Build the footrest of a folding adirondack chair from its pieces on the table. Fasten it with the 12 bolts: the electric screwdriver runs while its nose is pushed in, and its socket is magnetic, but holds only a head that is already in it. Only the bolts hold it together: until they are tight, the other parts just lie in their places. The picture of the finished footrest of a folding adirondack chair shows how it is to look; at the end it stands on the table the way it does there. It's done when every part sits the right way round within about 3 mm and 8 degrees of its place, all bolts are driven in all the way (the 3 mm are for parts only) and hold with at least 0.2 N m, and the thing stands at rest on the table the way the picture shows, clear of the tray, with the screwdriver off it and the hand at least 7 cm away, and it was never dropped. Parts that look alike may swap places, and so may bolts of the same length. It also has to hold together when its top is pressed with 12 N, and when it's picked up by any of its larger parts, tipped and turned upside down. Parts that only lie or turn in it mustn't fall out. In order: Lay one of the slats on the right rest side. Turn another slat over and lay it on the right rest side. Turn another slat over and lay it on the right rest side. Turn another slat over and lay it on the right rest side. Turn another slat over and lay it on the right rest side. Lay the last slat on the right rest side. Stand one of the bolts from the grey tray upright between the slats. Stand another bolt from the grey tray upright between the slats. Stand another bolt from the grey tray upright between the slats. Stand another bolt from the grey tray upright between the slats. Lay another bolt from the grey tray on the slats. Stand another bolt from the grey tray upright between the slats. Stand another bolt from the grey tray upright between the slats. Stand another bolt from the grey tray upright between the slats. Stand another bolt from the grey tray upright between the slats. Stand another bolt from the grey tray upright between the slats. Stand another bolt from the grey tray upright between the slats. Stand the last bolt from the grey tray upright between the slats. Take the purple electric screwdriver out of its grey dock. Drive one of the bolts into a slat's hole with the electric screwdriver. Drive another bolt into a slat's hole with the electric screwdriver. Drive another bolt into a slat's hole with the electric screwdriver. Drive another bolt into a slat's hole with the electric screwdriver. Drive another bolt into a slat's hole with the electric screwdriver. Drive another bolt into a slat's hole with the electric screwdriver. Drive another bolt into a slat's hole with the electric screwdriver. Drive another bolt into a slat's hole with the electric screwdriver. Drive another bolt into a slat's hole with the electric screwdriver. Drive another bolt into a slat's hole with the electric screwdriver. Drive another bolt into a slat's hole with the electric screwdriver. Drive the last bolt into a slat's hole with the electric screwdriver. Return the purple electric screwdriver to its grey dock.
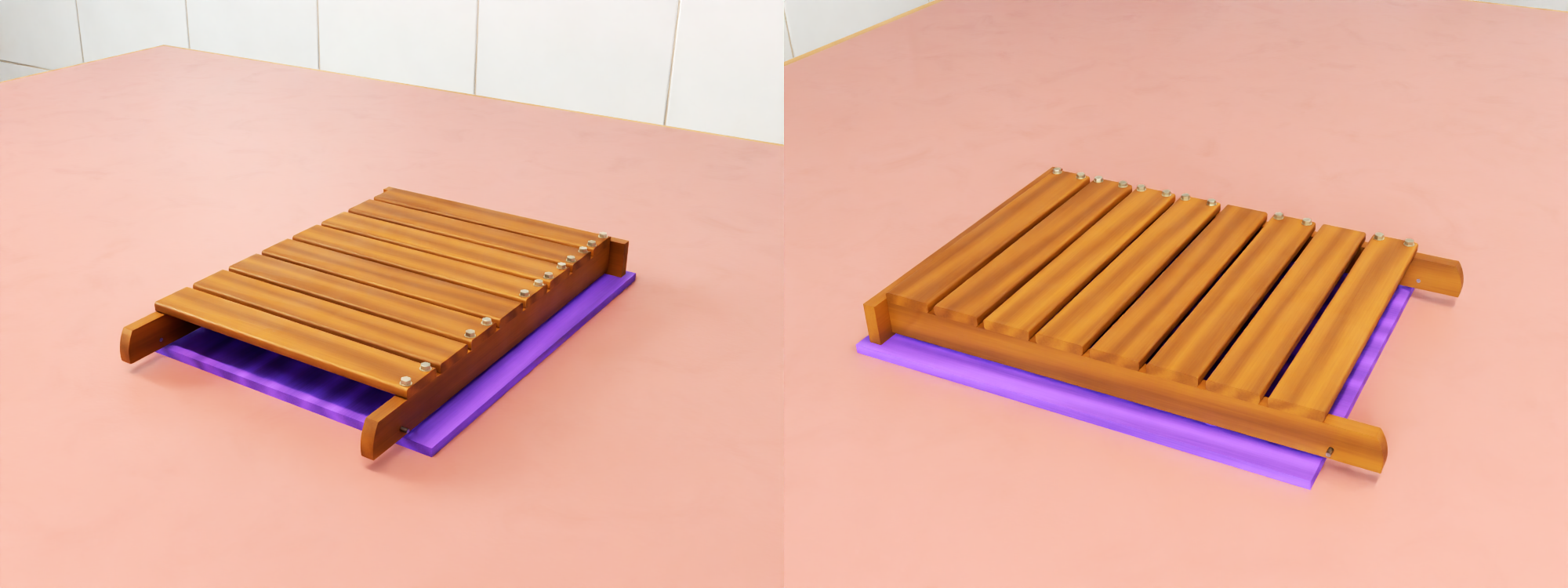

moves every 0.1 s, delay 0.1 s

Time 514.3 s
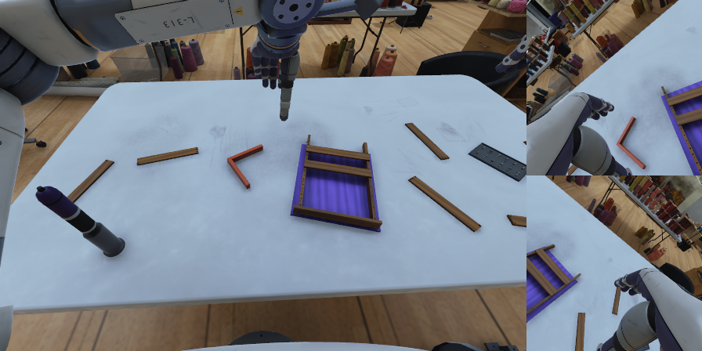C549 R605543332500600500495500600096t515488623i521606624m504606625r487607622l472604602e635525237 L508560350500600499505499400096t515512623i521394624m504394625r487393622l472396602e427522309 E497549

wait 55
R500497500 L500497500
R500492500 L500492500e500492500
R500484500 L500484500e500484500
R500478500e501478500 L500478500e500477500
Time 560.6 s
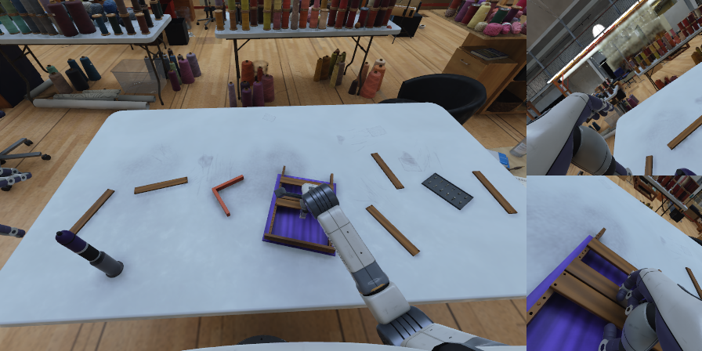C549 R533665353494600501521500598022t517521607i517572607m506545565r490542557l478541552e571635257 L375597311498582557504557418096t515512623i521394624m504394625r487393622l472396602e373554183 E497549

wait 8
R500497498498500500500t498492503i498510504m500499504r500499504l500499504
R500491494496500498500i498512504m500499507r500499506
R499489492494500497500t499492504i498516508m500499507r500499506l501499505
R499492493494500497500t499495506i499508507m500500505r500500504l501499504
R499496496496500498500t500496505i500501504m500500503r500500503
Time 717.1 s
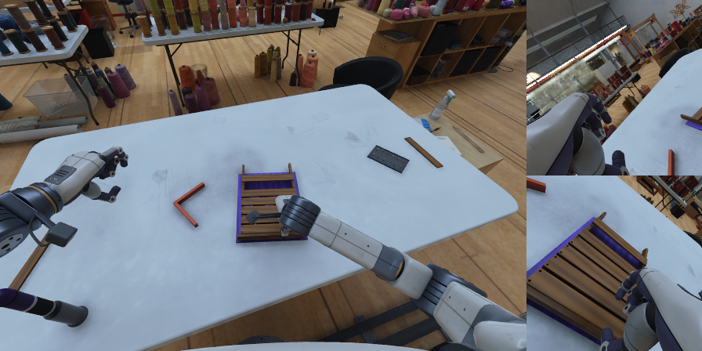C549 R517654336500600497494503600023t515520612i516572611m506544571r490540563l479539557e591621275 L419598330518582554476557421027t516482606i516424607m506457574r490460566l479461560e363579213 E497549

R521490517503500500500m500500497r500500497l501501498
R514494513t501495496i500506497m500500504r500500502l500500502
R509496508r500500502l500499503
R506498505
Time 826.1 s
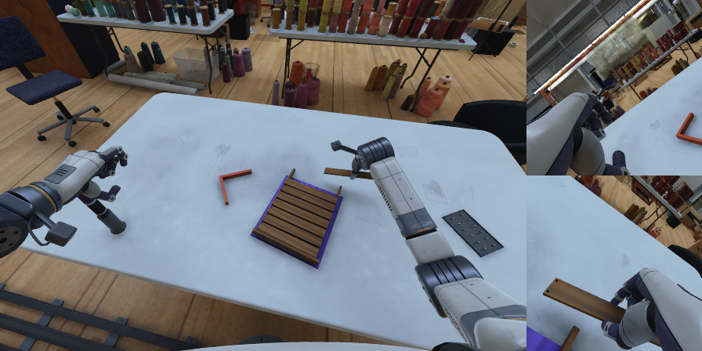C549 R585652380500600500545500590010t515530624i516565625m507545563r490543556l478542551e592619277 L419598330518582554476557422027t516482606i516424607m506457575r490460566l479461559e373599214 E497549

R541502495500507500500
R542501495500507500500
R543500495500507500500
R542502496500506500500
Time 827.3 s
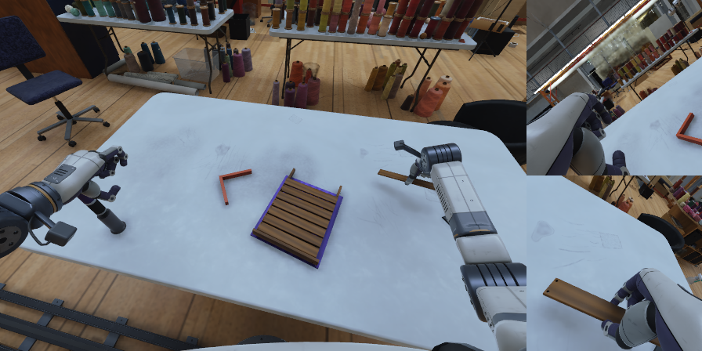C549 R632654375499600500566501575010t515530624i516565625m507545563r490543556l478542551e606612274 L419598330518582554476557422027t516482606i516424607m506457575r490460566l479461559e373599214 E497549

R525501498500504499500
R518501499500503499500
R512500500501502500500
R508500500
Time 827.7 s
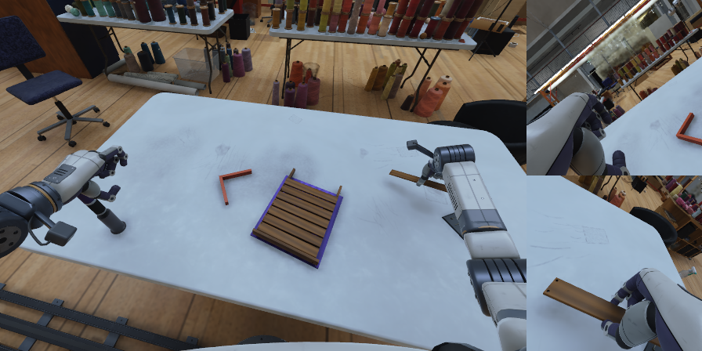C549 R642655374500600500570500571009t515531624i516565625m507545563r490543556l478542551e608609275 L419598330518582554476557422027t516482606i516424607m506457575r490460566l479461559e373599214 E497549

R504500499500501500500
hold
hold
R500500500
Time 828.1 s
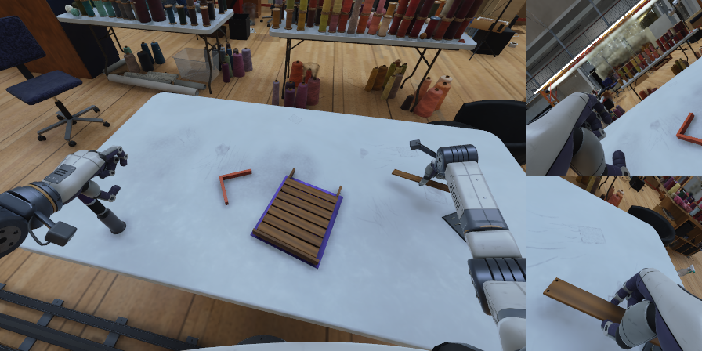C549 R643655374500600500571500570009t515531624i516565625m507545563r490543556l478542551e608609275 L419598330518582554476557422027t516482606i516424607m506457575r490460566l479461559e373599214 E497549

hold
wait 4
B500502503
B502507513
B504514528
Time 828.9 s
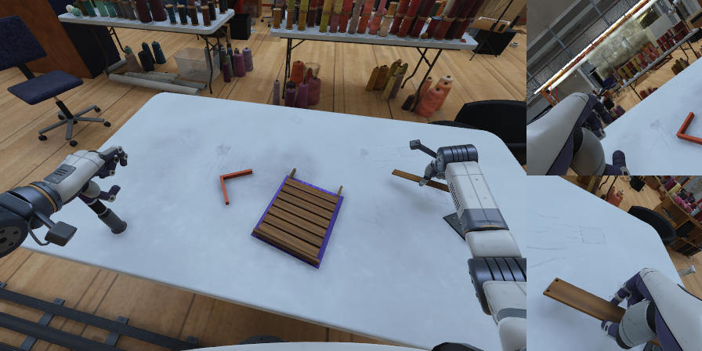C549 R643655374500600500571500571009t515531624i516565625m507545563r490543556l478542551e608609275 L419597330517582554475557422027t516482606i516424607m506457575r490460566l479461559e372599214 E497549

B506522543
B509528555
B511533564
B514535571
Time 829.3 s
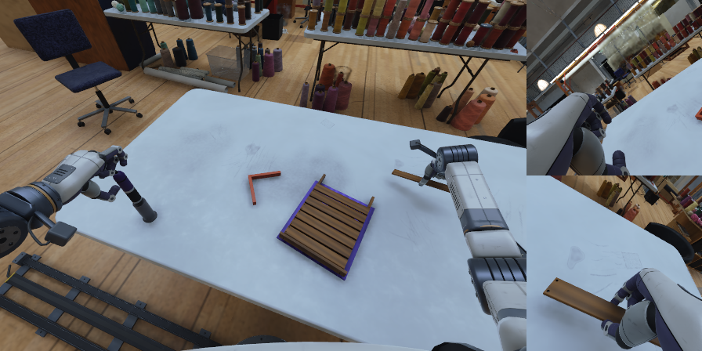C549 R643655374500600500571500571009t515531624i516565625m507545563r490543556l478542551e611609272 L419598330518582555476557422027t516482606i516424607m506457575r490460566l479461559e374599216 E497549

B517536574
R500500501 B518535573
B519533570
B519528564
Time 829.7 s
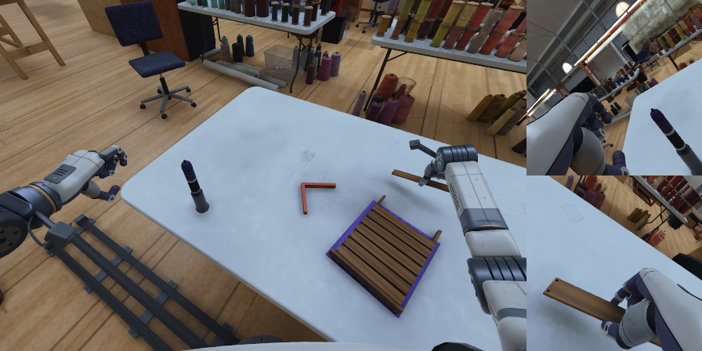C550 R643655374500600500571500571009t515531624i516565625m507545563r490543556l478542551e611609271 L419598330518582554476557422027t516482606i516424607m506457575r490460566l479461559e374599216 E497549

B517523554
B514517542
B510511529
B505505514
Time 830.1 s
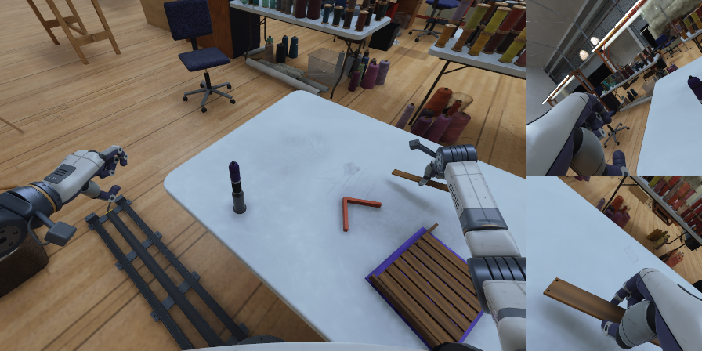C550 R643655374500600500571500570009t515531624i516565625m507545563r490543556l478542551e610609273 L419598330518582554476557422027t516482606i516424607m506457575r490460566l479461559e374599214 E497549

hold
hold
hold
Rt502517495
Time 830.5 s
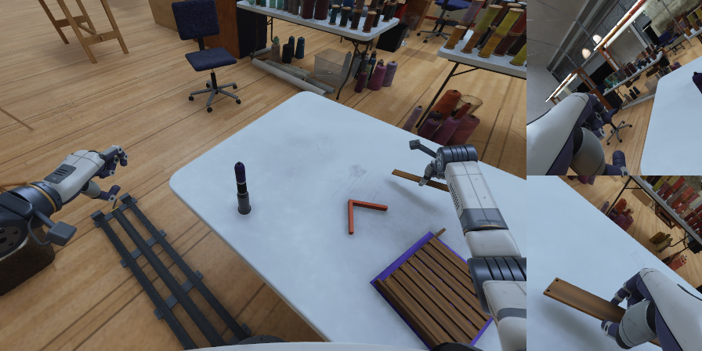C549 R643655374500600500571500570009t515531624i516565625m507545563r490543556l478542551e607609276 L419597330518582555475557422027t516482606i516424607m506457575r490460566l479461559e372599214 E497549

hold
hold
hold
hold
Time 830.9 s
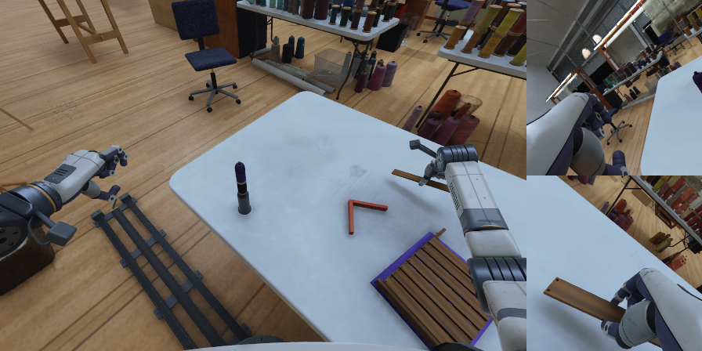C549 R643655374500600500571500571009t516531624i516565625m507545563r490543556l478542551e608609275 L419598330518582554476557422027t516482606i516424607m506457575r490460566l479461559e373599214 E497549

hold
hold
hold
hold
hold
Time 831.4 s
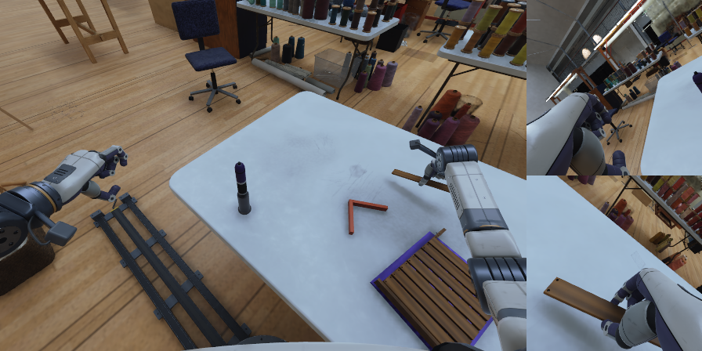C549 R643655374500600500571500571009t516531624i516565625m507545563r490543556l478542551e608609275 L419598330518582554476557422027t516482606i516424607m506457575r490460566l479461559e373599214 E497549

hold
R500501500
R501505500
R501509499
R501512499
R500513499
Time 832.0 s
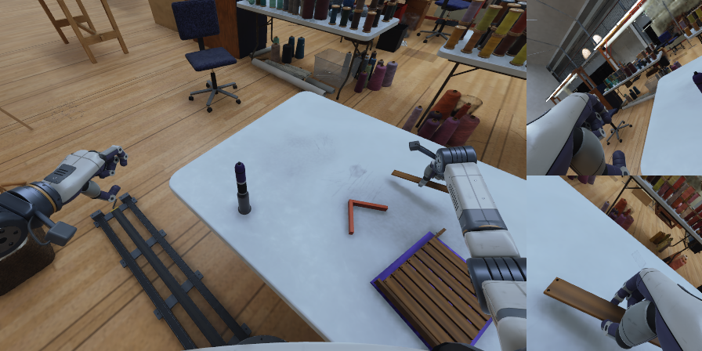C549 R643657374500600500571500570009t516531624i516565625m507545563r490543556l478542551e607609275 L419598330518582554476557422027t516482606i516424607m506457575r490460566l479461559e373599214 E497549

R500514500
R499514501
R499513501
R500513500
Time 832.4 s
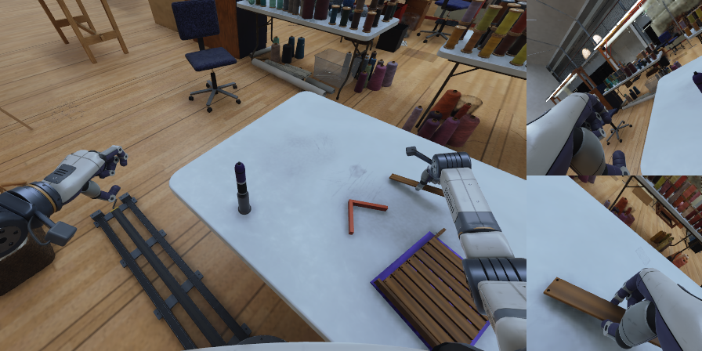C549 R643663374500600500571500571009t516531624i516565625m507545563r490543556l478542551e606610276 L419598330518582554476557422027t516482606i516424607m506457575r490460566l479461559e373599214 E497549

R501513500
R500512500
R499510501
R499509500
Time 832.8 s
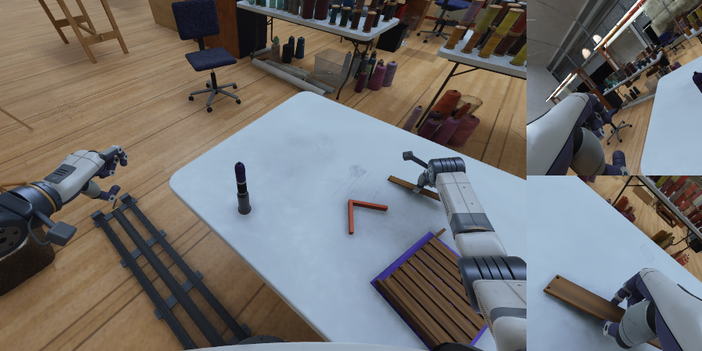C549 R643667374500600500571500570009t516531624i516565625m507545563r490543556l478542551e604611277 L419598330518582554476557422027t516482606i516424607m506457575r490460566l479461559e373599214 E497549

R500506500t502517494
hold
R501501500
R500501500
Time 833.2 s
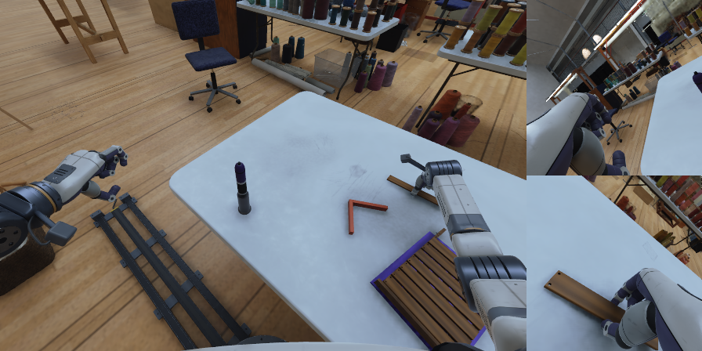C549 R643669374500600500571500571009t516531624i516565625m507545563r490543556l478542551e604611277 L419598330518582554476557422027t516482606i516424607m506457575r490460566l479461559e373599214 E497549

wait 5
Rt502516495
hold
hold
Rt501512496i502487496
Rt500504499i500496499
Rt500499500i500501500
Rt500497500i500503500
Rt500496500i500505500
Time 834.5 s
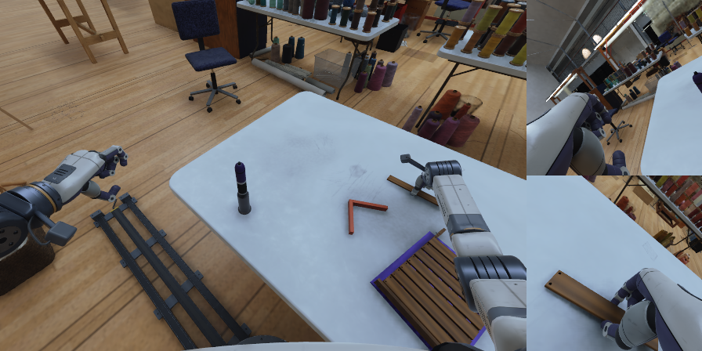C549 R643669374500600500571500570012t516529624i515566625m507545563r490543556l478542551e604611277 L419598330518582554476557422027t516482606i516424607m506457575r490460566l479461559e373599214 E497549

hold
Rt500497500
Ri500503500
R501499500t500491501i500508501m500499502r500499502l500499502
R501493500t500489501i500510501m500499506r500499505l501498505
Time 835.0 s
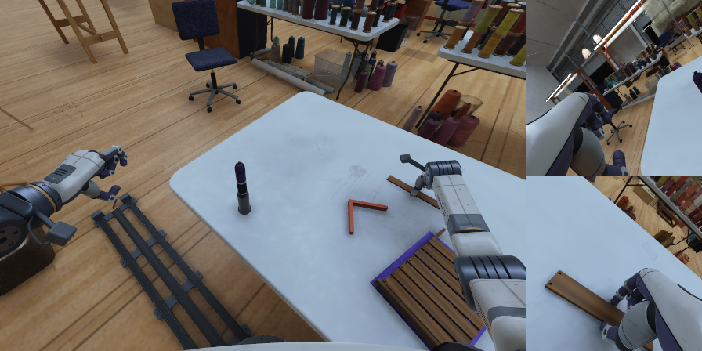C549 R643669374500600500571500570017t516526624i515570624m507545563r490543556l478542551e604611277 L419598330518582554476557422027t516482606i516424607m506457575r490460566l479461559e373599214 E497549

R501485500i500510501m500498507r500499505l501497506
R501475500t500497500i500501500m500499507r500499505l500498505
R500469500t499501500i499497500m500500505r500499505l500499503
R499470500r500499504l500500502
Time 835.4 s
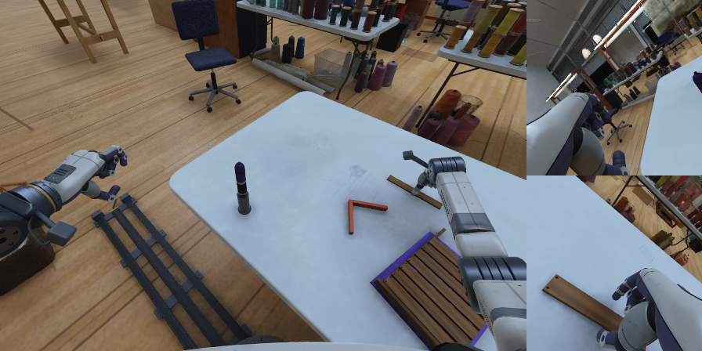C549 R643664374500600500571500570031t516516625i515580626m507543570r490542561l479539557e605610276 L419598330518582554476557422027t516482606i516424607m506457575r490460566l479461559e373599214 E497549

R499476501i500498500m500501502r500499503
R499483501
R499488501
R500493499
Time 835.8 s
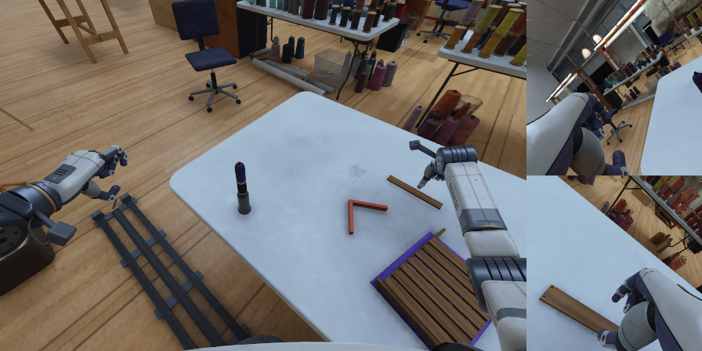C549 R643654374500600500571500571028t515517625i515576626m507544574r490540566l479539559e608609275 L419598330518582554476557422027t516482606i516424607m506457575r490460566l479461559e373599214 E497549

R501496499
R501498499
hold
hold
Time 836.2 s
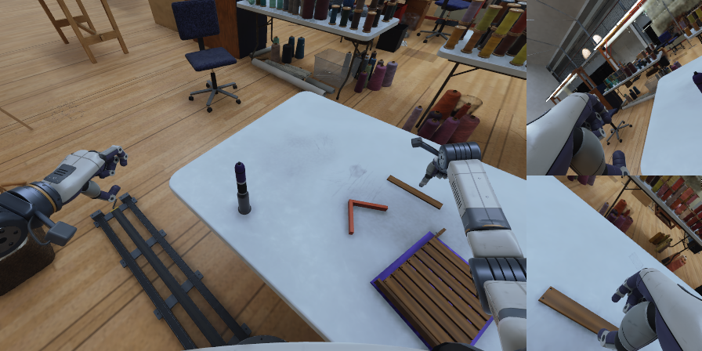C549 R643652374500600500571500571028t515517625i515576626m507544574r490540566l479539559e608608275 L419598330518582554476557422027t516482606i516424607m506457575r490460566l479461559e373599214 E497549

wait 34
Ri500501500
Rt500495501i500507501
Rt500485501i500517501
Rt500476499i500523499
Rt500477498i500521497
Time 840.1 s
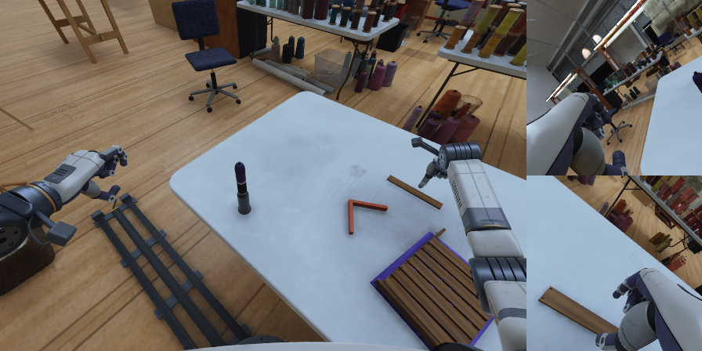C549 R643652374500600500571500571044t515508626i515589627m507544574r490540566l479539559e608608275 L419598330518582554476557422027t516482606i516424607m506457575r490460566l479461559e373599214 E497549

Rt500485497
hold
hold
Rt500499500
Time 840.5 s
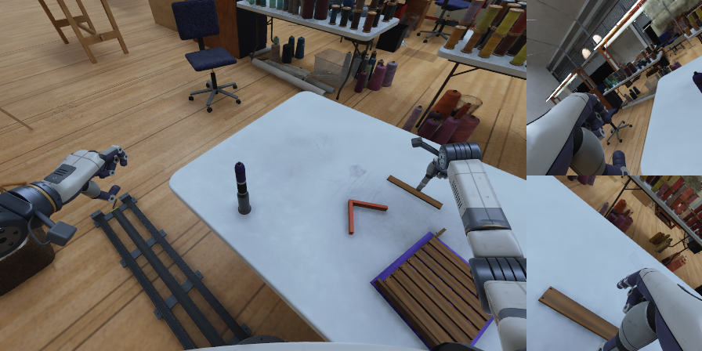C549 R643652374500600500571500571071t515489623i515605624m507544574r490540566l479539559e608608275 L419598330518582554476557422027t516482606i516424607m506457575r490460566l479461559e373599214 E497549

hold
hold
hold
Rt500502501i500496501
R499501501t500512502i500484500
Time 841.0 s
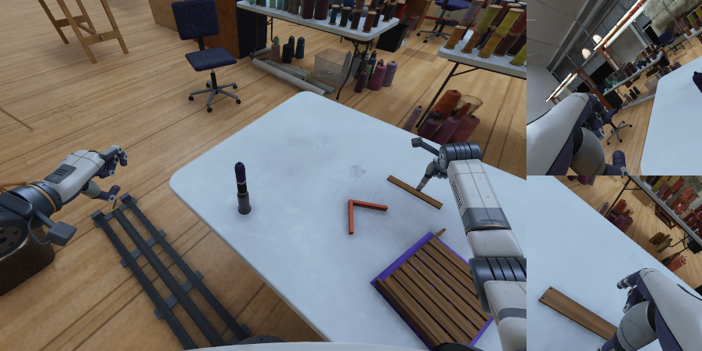C549 R643652374500600500571500571071t515488623i515604624m507544574r490540566l479539559e608608275 L419598330518582554476557422027t516482606i516424607m506457575r490460566l479461559e373599214 E497549

R498503502500499500500t500511501i500484498
R496505503t500512500i500487493
R495505503t500509495i501487483
R495505502t500511489i501489486
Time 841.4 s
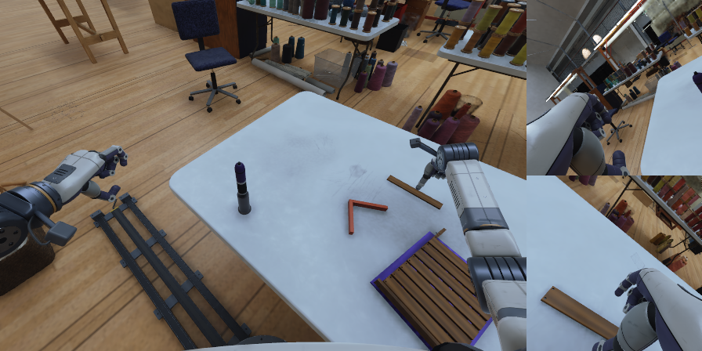C549 R642654375500600500570500571048t515502624i515585620m507544574r490540566l479539559e608609276 L419598330518582554476557422027t516482606i516424607m506457575r490460566l479461559e373599214 E497549

R495505502500499500500t501512483i500497492
R496505502t501511487i500498498
R497503502t499502499i500497499
Rt499503503i501492497m500500498r500500498l500500498
